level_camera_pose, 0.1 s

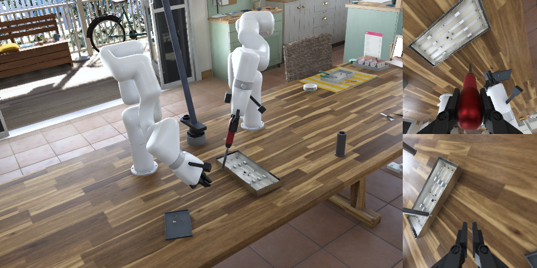R -57 824 1197, 60 78 18, -34 46 -82, 8. L 72 639 1305, -27 96 -10, -4 -12 -99, 35. Camera 920, -4 46 89, 100 8 0
R486706549560578518466546418008 L518660576473596490496488401035

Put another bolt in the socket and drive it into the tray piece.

R484706545558580516444553436009 L517659583476597490472483405000
